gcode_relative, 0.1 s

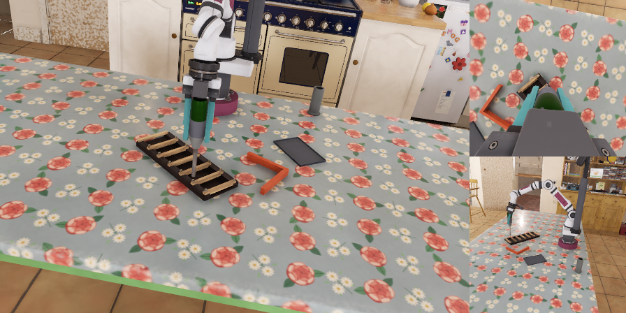R 526 40 160, 20 1 -98, 8 -100 0, 37. Camera 1395 191 644, -86 -6 -51, -13 98 12

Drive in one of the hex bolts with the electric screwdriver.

G91 G1 X0.0 Y0.0 Z0.0 A0.0 B0.0 C0.0 S0.4
